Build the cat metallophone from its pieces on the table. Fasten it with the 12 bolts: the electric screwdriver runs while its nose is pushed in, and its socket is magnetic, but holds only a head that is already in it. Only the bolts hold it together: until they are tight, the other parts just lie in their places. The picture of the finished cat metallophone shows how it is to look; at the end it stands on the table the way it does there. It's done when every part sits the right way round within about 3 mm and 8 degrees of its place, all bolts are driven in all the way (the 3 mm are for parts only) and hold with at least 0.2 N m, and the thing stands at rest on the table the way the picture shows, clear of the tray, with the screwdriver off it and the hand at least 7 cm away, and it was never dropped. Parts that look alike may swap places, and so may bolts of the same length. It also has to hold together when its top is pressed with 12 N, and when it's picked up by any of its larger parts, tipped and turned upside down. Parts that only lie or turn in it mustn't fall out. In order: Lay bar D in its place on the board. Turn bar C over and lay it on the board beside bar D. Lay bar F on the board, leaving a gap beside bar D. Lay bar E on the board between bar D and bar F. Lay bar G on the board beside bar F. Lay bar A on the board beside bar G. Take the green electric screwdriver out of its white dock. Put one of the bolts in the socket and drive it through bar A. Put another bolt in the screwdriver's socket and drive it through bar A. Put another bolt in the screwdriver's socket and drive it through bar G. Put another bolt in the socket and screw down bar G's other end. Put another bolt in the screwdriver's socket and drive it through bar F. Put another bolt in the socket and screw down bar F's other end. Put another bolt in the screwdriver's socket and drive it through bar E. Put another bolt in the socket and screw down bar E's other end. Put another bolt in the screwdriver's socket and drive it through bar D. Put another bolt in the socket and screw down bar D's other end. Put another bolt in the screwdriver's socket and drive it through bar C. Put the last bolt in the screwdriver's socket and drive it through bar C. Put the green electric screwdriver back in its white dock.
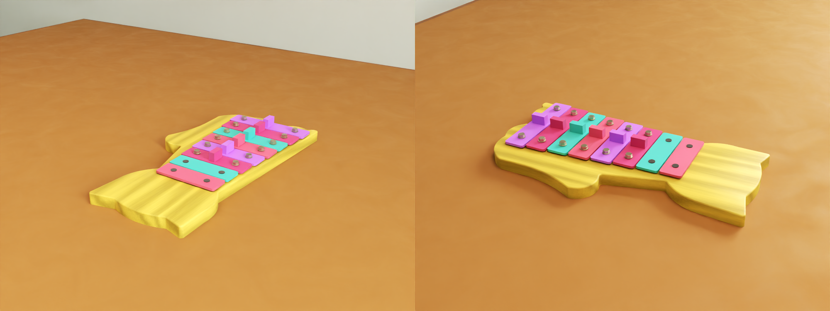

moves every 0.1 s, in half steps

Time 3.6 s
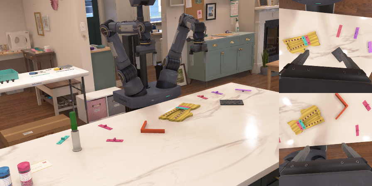C516 R504591699500600500417500444110e446533753 L590600741500600500583500556110e582534819

R500498502 L500498502
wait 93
R498490502e500490500 L498490502e500490500
R498476502e500476500 L498476502e500476500
R500462502e500462500 L500462502e500462500
R500450502e500450500 L500450502e500450500
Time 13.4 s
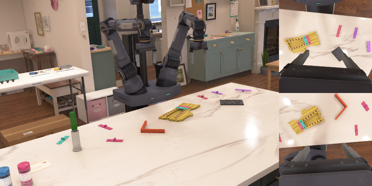C516 R504586699500600500417500444110e446529753 L590595741500600500583500556110e582529819

R500442502e500440500 L500442502e500440500
R500440504e500434498 L498440502e502436498
R500436502e498428498 L498436502e504428498
R498440502e496424496 L500442502e506424498
R498448502e494424496 L500448502e508426498
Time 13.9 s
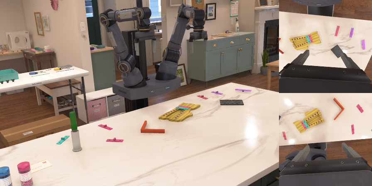C516 R504569700500600500417500444110e447516754 L590579741500600500583500556110e580516819

R498462502e494432494 L500460502e510432498
R500474502e494444494 L500474502e510446498
Re494462494 Le508462498
hold
hold
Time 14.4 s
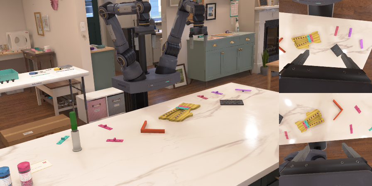C516 R504564699500600500417500444110e446506753 L590573741500600500583500556110e582506819

hold
hold
L498496502
hold
hold
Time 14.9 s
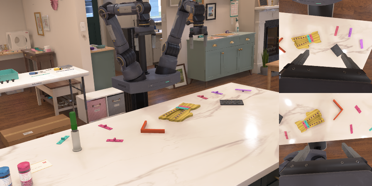C516 R504564699500600500417500444110e446506753 L590573741500600500583500556110e582506819

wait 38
R494502500500502500460 L504500504500500500460
R486508496500506500460 L512506510500498500460
R476520489500514500460 L526514519500496500460
R462532481500522500500 L543522527500494500500
R449546473500530500500 L559530535500492500460
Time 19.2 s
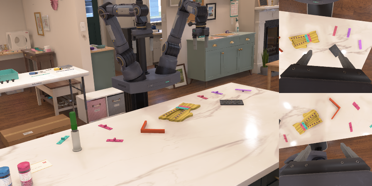C516 R500567697500600501413500451101e445506754 L594575744499600500582500557090e582506821

R439560466498536500460 L569540544500490500460
R433568462498540500460 L575544548498490500472
R433568462500540500460 L575546550498490500500
R433570464500538500460 L577548550500488498500
R437570466498538500465 L577548546500488498500
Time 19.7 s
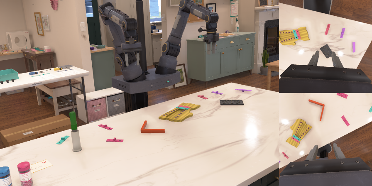C516 R481587686500600501401500487044e446506753 L616588757499600499575501566042e585507825

R437570466498538500500 L575550546500490500500
R439568464500534500500 L571550544500490500500
R439572464500534502500 L571554546500490498500
R441576465498534502500 L571556546500490498500
R445578467498532500500 L569558548500490500500
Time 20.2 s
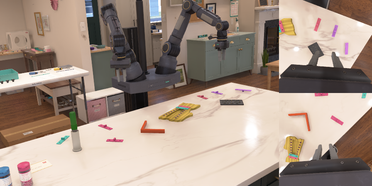C516 R464607676500600501402499521024e450508742 L636603769500600500568501573042e591510823

R447578467498532500500 L567558546500490500500
R447580469500532500500 L567560542500490498500
R447580471500532500500 L565562540500492498500
R445582471498532500500 L563566542500492500500
R447580471498530500500 L561564542500490500500
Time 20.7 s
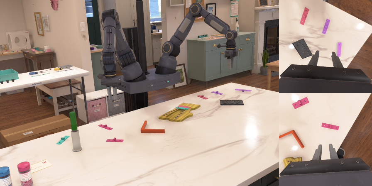C516 R450630667500600501413500550024e453517724 L655621780499600500562501579042e602517817

R449582473498528500500 L561568540500490498500
R453578477498526500500 L563568536500492498500
R456572481500522500500 L563568536500492498500
R468556483500516502500 L557564533498492500500
R478542487498512502500 L549558531498492500500
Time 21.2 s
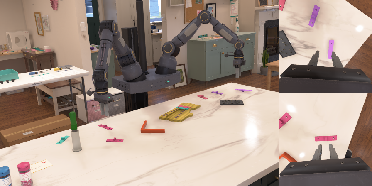C516 R438651661500600501427499568024e450531708 L672640790499600500555501584042e616531814

R490524494498506500500 L535550523500494498500
R496512500 L522536515
R498504500 L512522508
L504512504
hold
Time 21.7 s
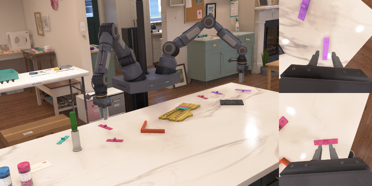C516 R436654660500600500429500570024e450534706 L678649793500600500552500585042e622539813

hold
hold
hold
hold
hold
hold
R498498500500502500500
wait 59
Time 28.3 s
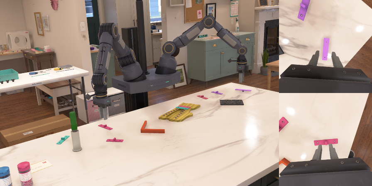C516 R436654659500600501429500571024e450534706 L678649793500600500552500585042e622539813

R500504504
R502512506
R502522506
R504532506
R502534504
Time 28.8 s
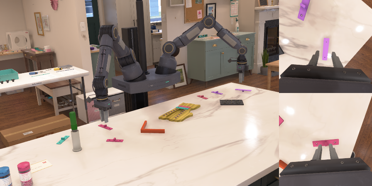C516 R437660661500600501429499571024e450537704 L678649793500600500552500585042e622539813

R502530506
R500524504
R502520502
R500514500
R500508500
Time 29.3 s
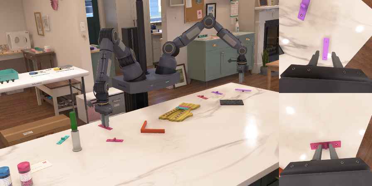C516 R437666661500600501429499571024e449541701 L678649793500600500552500585042e622539813

R500504502
hold
hold
R498498500500500500476
hold
hold
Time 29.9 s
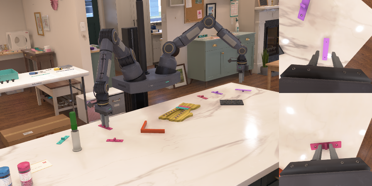C516 R437666661500600501429499571024e449542701 L678649793500600500552500585042e622539813

R500500502
hold
hold
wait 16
R500498502
R500494502
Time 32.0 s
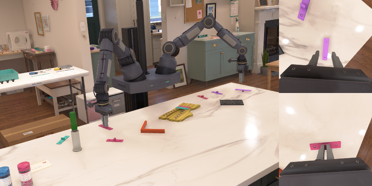C516 R438667661500600501429499571007e450542701 L678649793500600500552500585042e622539813

R500486502
R506474502
R516466504500498500500
R532462511
R550460515500498500500
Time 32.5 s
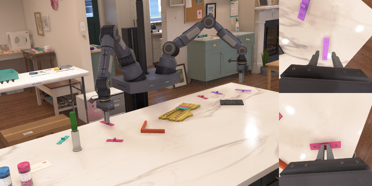C516 R442660662500600501429500570007e452536704 L678649793500600500552500585042e622539813

R568464518500496500500
R582472520500496500500
R590476520500496500500
R590474520500496500500
R591476522500496500500
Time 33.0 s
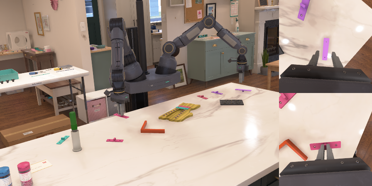C516 R464652667499600500426499567007e464527709 L678649793500600500552500585042e622539813

R591480522500494500500
R594482520
R596484520502496498500
R594490520500494498500
R594496520500494500500
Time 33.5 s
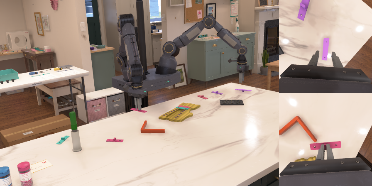C516 R490648672500600500423499564007e478523714 L678649793500600500552500585042e622539813

R596498520500496500500e552504505
R596502520500496498500
R591506522500496498500
R593508524500494500500
R589510524
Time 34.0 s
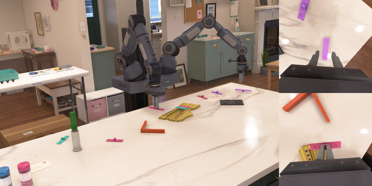C516 R516649678499600500420499560007e494525716 L678649793500600500552500585042e622538813

R585516524500496498500
R574520520500496498500
R566524516500496498500
R546524509
R530522507
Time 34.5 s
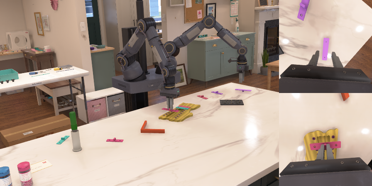C516 R535654683500600501418499558007e507532717 L678649793500600500552500585042e622538813

R514516504
R504510502
R498506502
hold
hold
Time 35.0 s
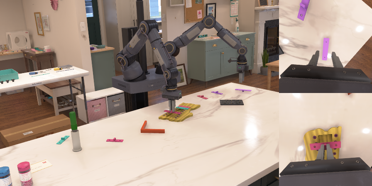C516 R538658683500600500418500558007e510534717 L678649793500600500552500585042e622538813

hold
R498498500
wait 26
R498500500
R498506500
R496512502
R494516502
R494516502
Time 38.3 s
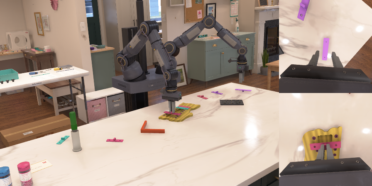C516 R537660683500600500418500558007e510535716 L678649793500600500552500585042e622538813

R496510500
R498506500
hold
R498500500
hold
hold
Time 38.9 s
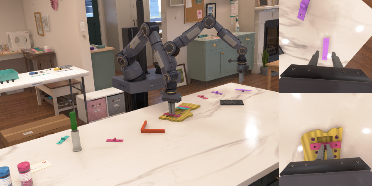C516 R537662683500600501418500558007e511537715 L678649793500600500552500585042e622538813

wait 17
R498500500500498500515
R498500500500498500509
hold
hold
hold
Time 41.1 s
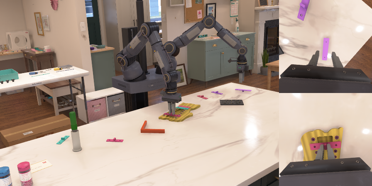C516 R537663683500600501418500557018e511537715 L678649793500600500552500585042e622538813

hold
hold
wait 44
R498494502 L498504500
R498486502 L502512498
R492474498 L506522498
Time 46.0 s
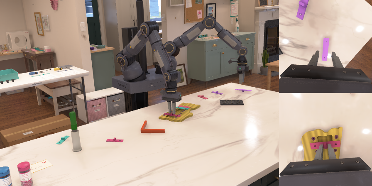C516 R537661683500600500418500557016e511536715 L679651793500600500552500585042e623540813

R482462496500496500508 L508534496
R468450493500490500500 L508540496
R456438489500486500500 L508540494
R442432485500482500500 L504534496
R430432482500476500500 L500528498
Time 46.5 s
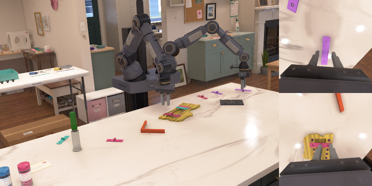C516 R526645680500600500411500546024e499526718 L681662792500600500552500585042e627548811

R422434480500474500500 L498520500
R422436480500474500500 L498514500500500500460
R422438480500474502500 L498510500500500500460
R420440484500474502500 L498508502500500500460
R412440482500474500500 L498504502500500500462
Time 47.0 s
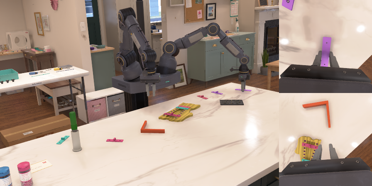C516 R505628675500600500403500522024e478515724 L681666792500600500552500585025e629551810

R412446480500474500500
R409450476500472502500
R409452474502470502500
R407454476502468500500
R409460478500468500500
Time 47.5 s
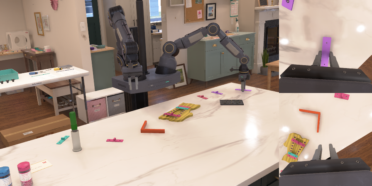C516 R480614668500600501400500494024e462512729 L681666792500600500552500585025e629552810

R416468480498472500500
R424474482500476502500
R442480487500482502500
R460486491500488500500
R478494495500494500500
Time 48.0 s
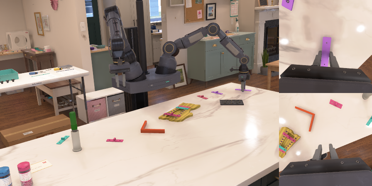C516 R464609664500600500403500477024e456511732 L681666792500600500552500585025e629552810

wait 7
R498498502
hold
hold
L498494500
L498488500
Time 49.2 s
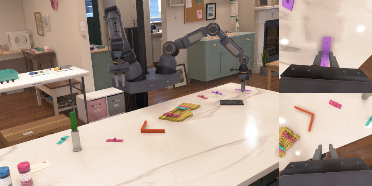C516 R464609664500600500403500477024e455511732 L681666792499600500552500585025e629551810

L494474498
L484464492498502500500
L472454483496504500500
L457448477496504502500
L441446467494506504500
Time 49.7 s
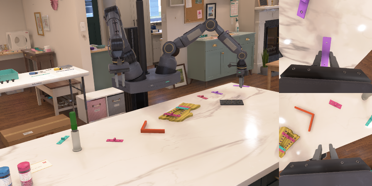C516 R464609664500600500403500477024e455511732 L675656788499600498554502584025e624542811

L429448458492508508500
L423448454490508510500
L419450454488508510500
L419452454486508512500
L421452452484508514500
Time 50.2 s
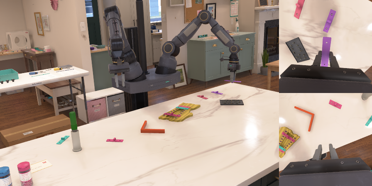C516 R464609664500600500403500477024e455511732 L657644777492599489559513579025e614528814

L423454450484508514500
R500498502500500500503 L421454450482508516500
R506498506500504500500 L419454452480508517500
R516498512502510500500 L417454452478508519500
R533498523506520500497 L415458450477508521500
